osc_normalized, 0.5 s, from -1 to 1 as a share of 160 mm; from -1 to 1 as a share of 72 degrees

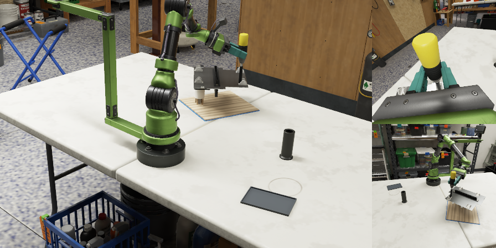R 493 20 1019, 59 -70 -40, -76 -65 0, 35. Camera -1131 -1054 1618, 69 58 -43, 65 -76 3

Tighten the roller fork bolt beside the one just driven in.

[0.066, -0.086, 0.141, 0.000, 0.000, 0.000, 0.48]
